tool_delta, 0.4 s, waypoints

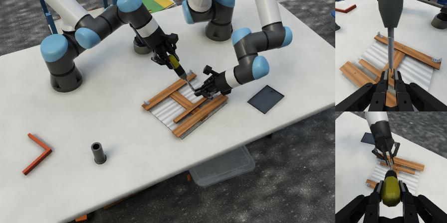R 10 823 903, 53 83 -15, -46 14 -88, 33. L 127 966 872, -72 67 19, 26 0 97, 11. Camera 1073, -1 78 62, 100 1 0

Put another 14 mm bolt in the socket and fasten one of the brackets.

R501500499500500500489 L498500493
